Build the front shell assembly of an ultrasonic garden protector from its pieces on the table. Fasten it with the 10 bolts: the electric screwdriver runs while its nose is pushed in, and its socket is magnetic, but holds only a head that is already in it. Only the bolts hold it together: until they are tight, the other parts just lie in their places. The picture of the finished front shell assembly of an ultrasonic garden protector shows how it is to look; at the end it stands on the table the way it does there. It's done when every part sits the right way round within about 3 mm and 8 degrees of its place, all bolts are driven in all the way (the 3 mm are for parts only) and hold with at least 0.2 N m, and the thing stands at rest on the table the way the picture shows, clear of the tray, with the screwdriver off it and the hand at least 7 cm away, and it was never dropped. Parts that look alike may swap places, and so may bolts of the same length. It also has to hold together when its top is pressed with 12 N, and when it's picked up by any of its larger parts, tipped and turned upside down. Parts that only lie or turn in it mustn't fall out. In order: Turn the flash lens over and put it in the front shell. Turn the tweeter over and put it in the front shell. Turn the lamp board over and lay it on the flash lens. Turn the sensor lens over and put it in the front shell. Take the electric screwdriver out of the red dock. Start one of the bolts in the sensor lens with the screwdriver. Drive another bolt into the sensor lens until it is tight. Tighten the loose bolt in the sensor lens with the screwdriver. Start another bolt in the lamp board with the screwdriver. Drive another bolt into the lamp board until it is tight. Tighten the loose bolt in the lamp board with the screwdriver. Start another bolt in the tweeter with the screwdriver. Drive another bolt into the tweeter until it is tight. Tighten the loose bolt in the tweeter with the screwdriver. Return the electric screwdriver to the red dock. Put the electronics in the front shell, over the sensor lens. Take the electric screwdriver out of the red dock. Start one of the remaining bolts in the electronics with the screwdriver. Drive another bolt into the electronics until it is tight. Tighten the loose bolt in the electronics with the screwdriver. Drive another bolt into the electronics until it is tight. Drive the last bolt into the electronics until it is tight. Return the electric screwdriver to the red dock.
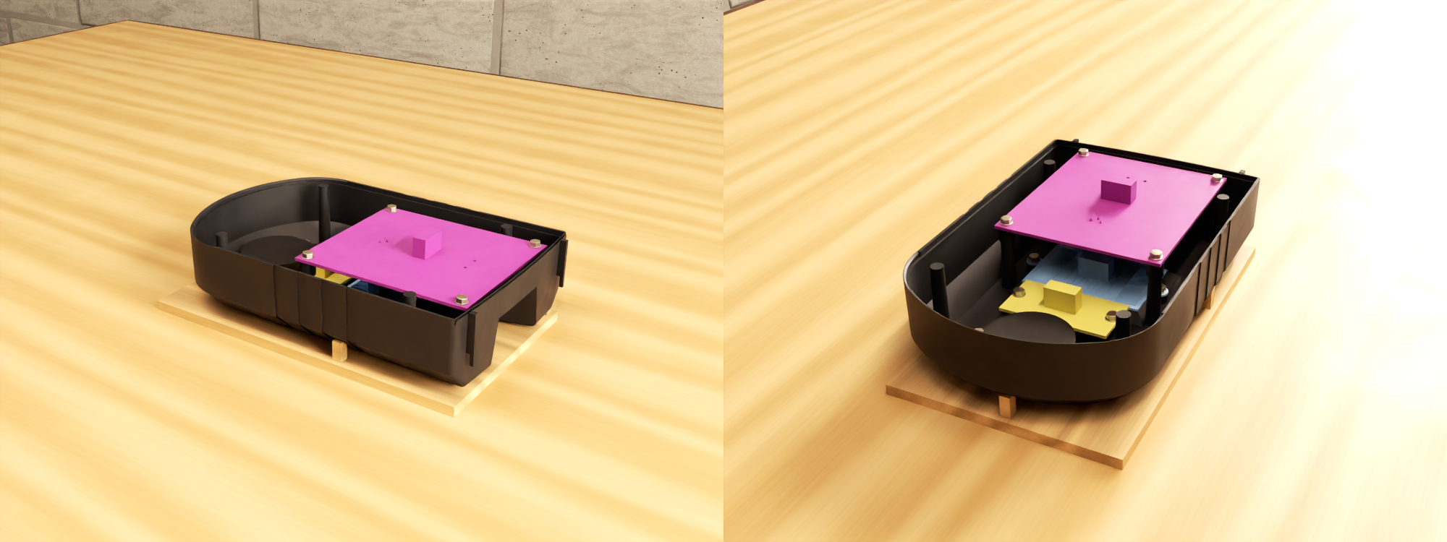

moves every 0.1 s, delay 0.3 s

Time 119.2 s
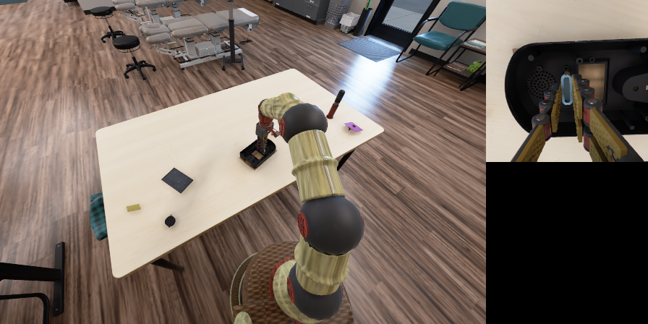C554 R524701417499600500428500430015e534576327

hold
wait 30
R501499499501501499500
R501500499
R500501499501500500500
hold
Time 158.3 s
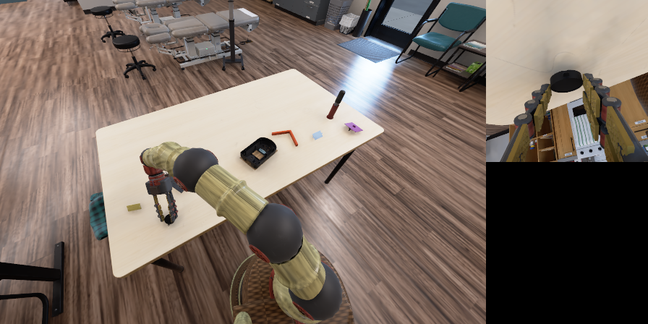C554 R412701315516576437598482503045e470589304

R494487504530504490500e493491468
R495490504530504491500
R495492503531504491500
R495493504531504492500
R495497504531504493500
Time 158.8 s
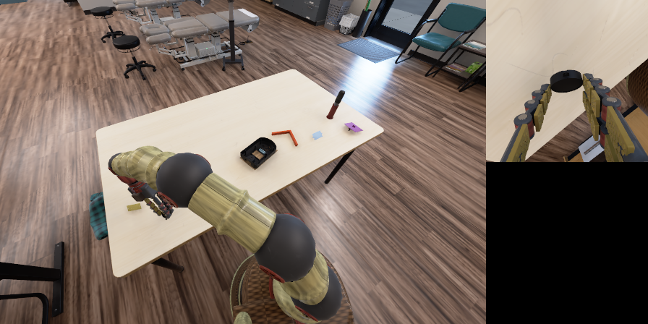C554 R409693318528593475594468486045e469576289

R496500504531504495500
R496502503532504495500
R495505503532503496500
R494507503532503496500
R495510503532502497500
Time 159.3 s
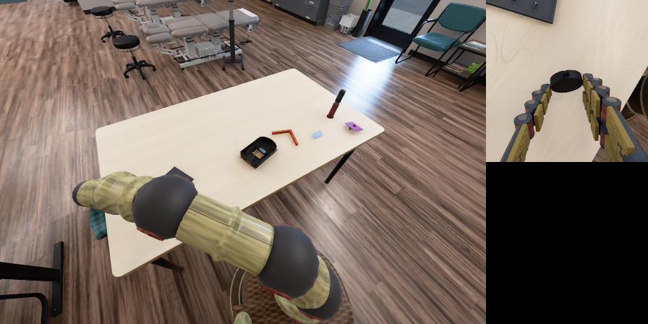C554 R406690321539589522588471462045e465575275

R496512503532502497500
R497514502529501498500
R497514502525501499500
R498513502519500499500
R500510501513500499500
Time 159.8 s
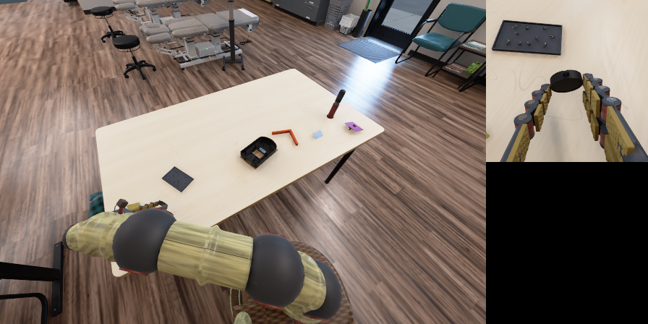C554 R403694324546564562584491447045e454588264

R501506500
R501503500
hold
hold
hold
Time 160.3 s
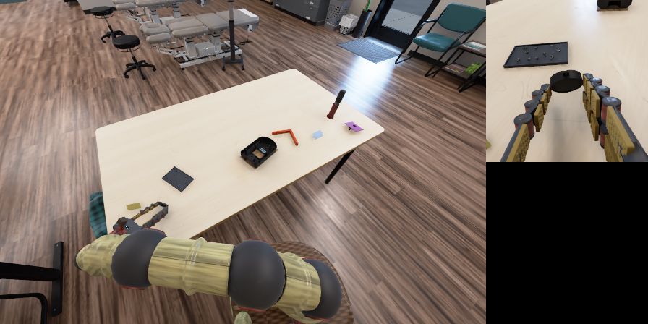C554 R401700325548542577584505445045e448603260

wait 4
R501499499
R501500499
R501501499
R501501499
R501501499
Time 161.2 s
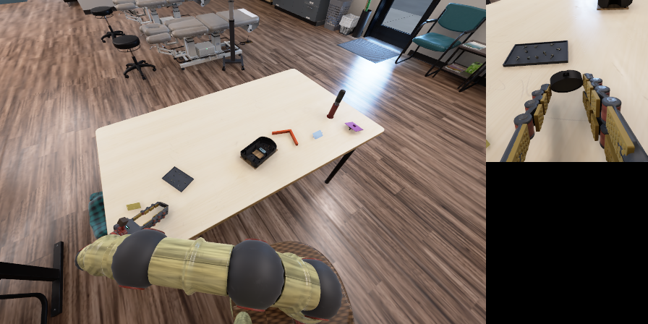C554 R401701325548543577584505445045e447603260

R501500499
R501500499
R502501499
R502502499
R502501500
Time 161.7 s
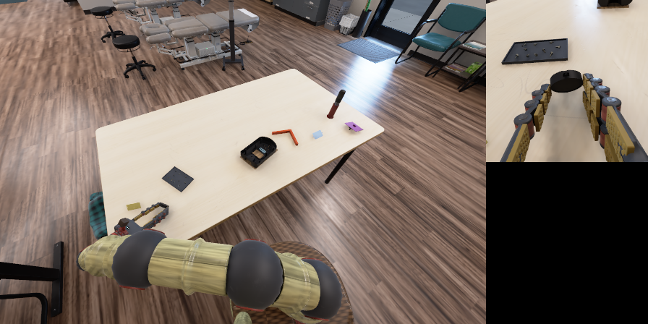C554 R401702325548543577584505445045e447604260

R501498499
hold
hold
hold
hold
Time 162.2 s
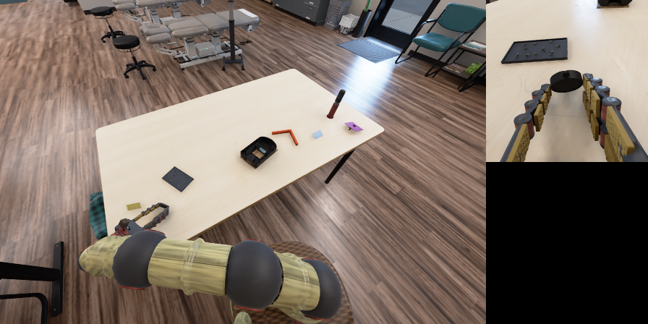C554 R401703325548542577584505445045e447605260

hold
R502498500500500500519
hold
hold
hold
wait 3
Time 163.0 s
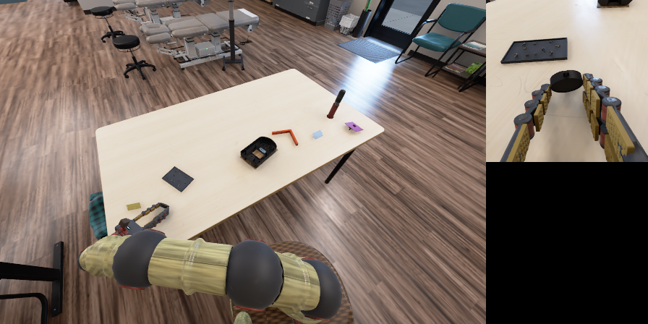C554 R401703325548543577584505445045e447605260

hold
hold
R501497499
hold
hold
hold
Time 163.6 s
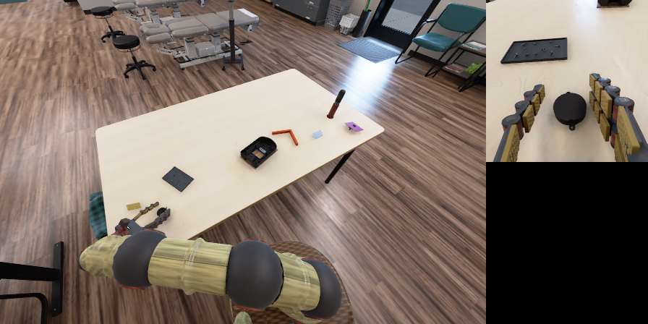C554 R401703325548543577584505445064e447605260

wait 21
R501498500501500500504
R501495500500500501500
R501490499500501503503
R501483499499502506500
R502480499498504509506
R501479500497506514500
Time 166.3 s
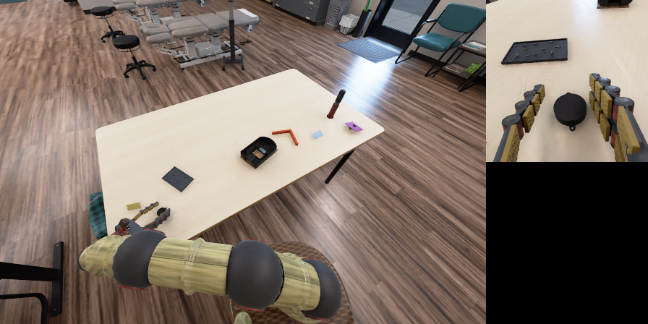C554 R401702325547543577584506445064e447604260

R501481500496508518506
R502486499496510521500
R502490499495512523510
R501494499494514523500
R500495499493515522504
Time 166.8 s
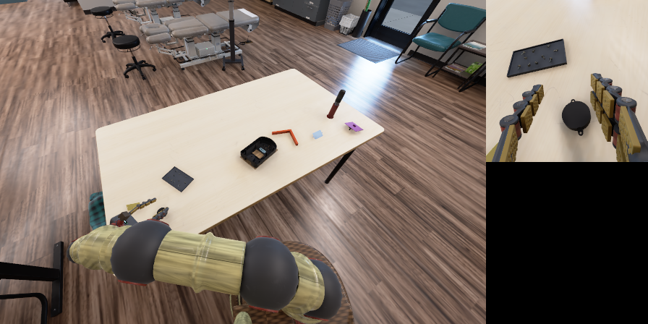C554 R401694325543556570575521437070e453593262

R501496499492516521500
R501497498492516521503
R502498499492517520500
R501498499492517519500
R501499499491518518503
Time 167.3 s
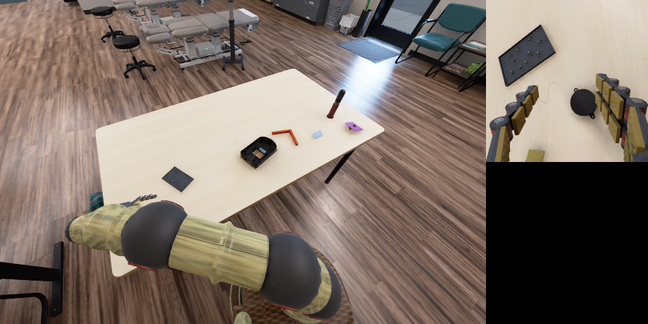C554 R401693324533578553544537419082e462580266

R501499499490519517505
R501499498489519516500
R501499499489519515500
R501498499488520514500
R501498498487521513500
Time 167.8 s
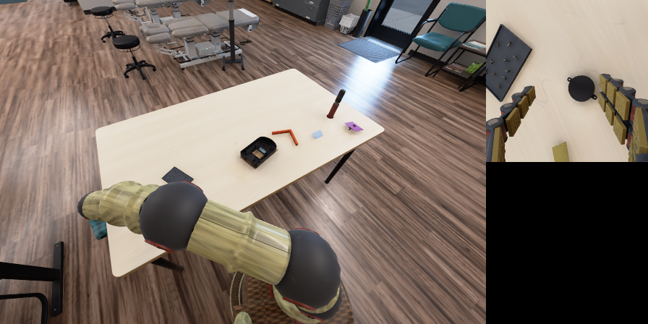C554 R400693324519593532504532405089e471573271

R501498498488519511500
R502499499489517509500
R501499499491513507500
R501498499494509505500
R501498498497505503500
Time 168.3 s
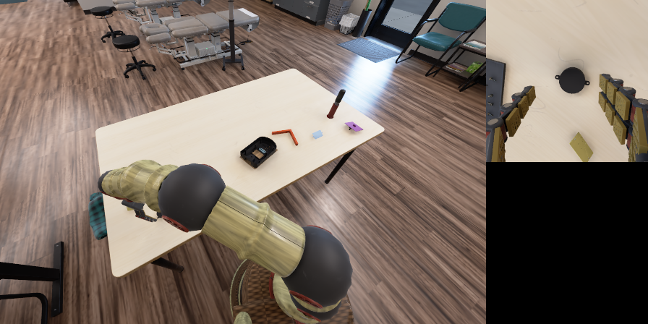C554 R400693323504600509466510406089e478569278

hold
hold
hold
hold
hold
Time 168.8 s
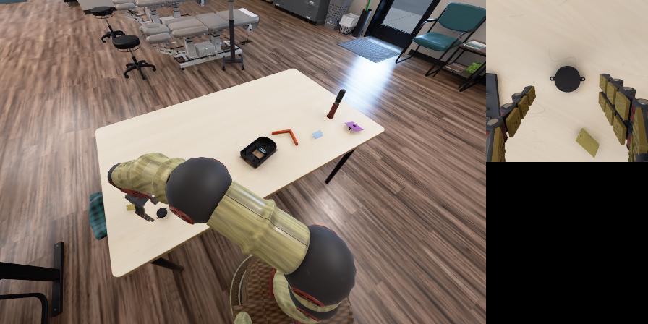C554 R400693322498600501455500411089e480568280

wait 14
R501498500500500500497
R501499500
R501501499500500500487
R501505499500501500500
R501508499500502500475
R501510499500503500500
R500510499500503500483
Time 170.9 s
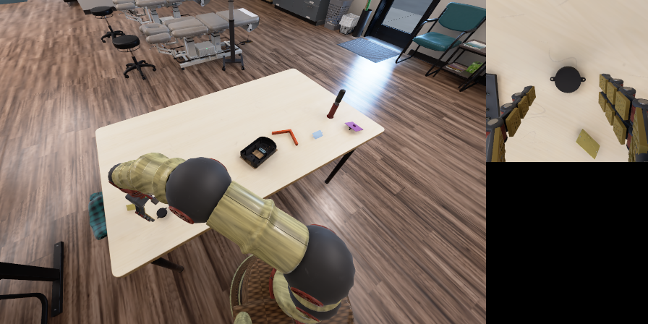C554 R400694322499600501455500411089e480568280

R500511499500503500500
R501511499
R501510499500501501500
R501507499
R501505499
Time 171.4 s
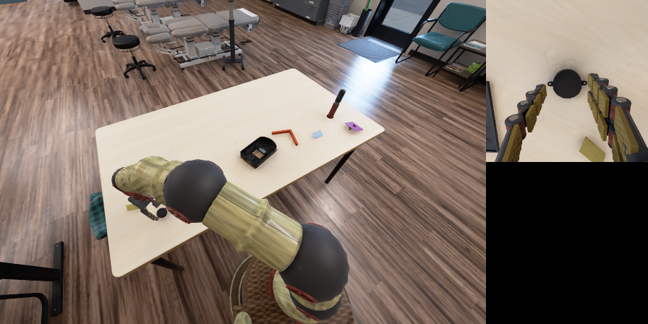C554 R399700322499600501451500413059e478571282

R501503500
hold
hold
R501498499500500500482
hold
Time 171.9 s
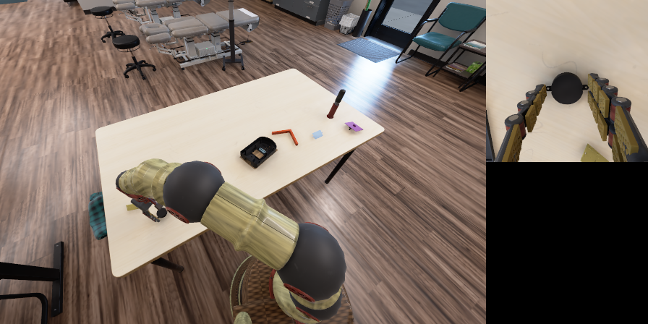C554 R399704322498600501451500413059e477573282

hold
hold
hold
R501498499500500500494
hold
hold
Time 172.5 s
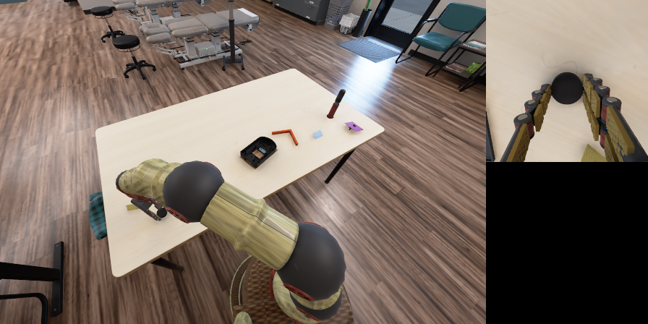C554 R399704322499600501451500413045e477573282

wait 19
R501497499
R501495499
R503491501
R507487504500499500500
R513484509500497500500
R521484514500495500500
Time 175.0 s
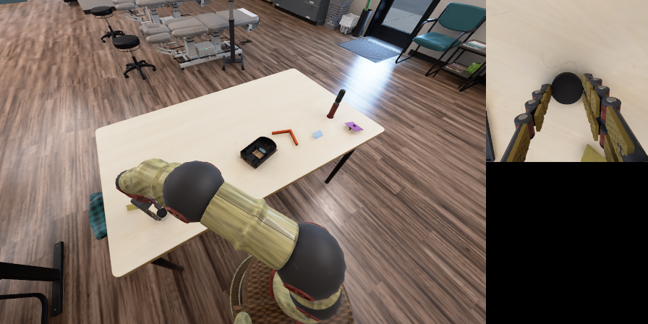C554 R399704322499600501451500413044e477573282

R529485520500493500500
R535486525500491500500
R539486528500489500500
R541486530500489499500
R541486531501489499500e521496509
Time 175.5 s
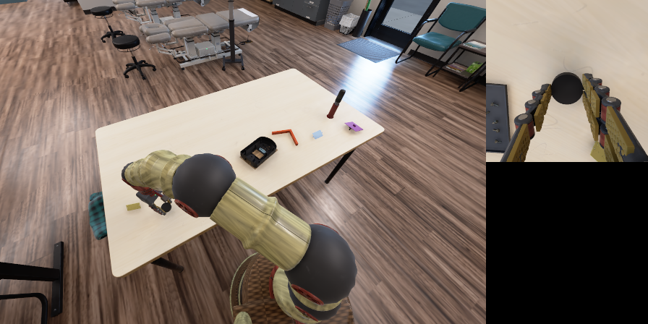C554 R407698328498600500456500410044e483568284

R541487531501488499500
R542489530500488499500
R541487531500489500500
R542489531501489499500
R542490531501488499500
